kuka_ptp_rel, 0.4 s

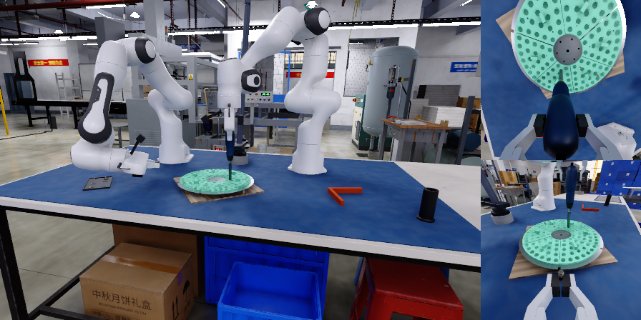R joints -12 38 8 118 54 90 23, 493 -209 104, -46 87 -17, 88 47 0, 2. L joints 8 -6 35 145 5 41 -36, 391 52 210, 0 1 -100, -97 -25 0, 36. Camera 1406 326 380, -95 -21 -24, -22 97 1

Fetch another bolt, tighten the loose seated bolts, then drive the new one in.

R: GRIP(0.0)
L: PTP_REL {A1 0.81, A2 -4.98, A3 -1.66, A4 1.56, A5 3.50, A6 2.92, A7 -3.60}
L: GRIP(26.6)
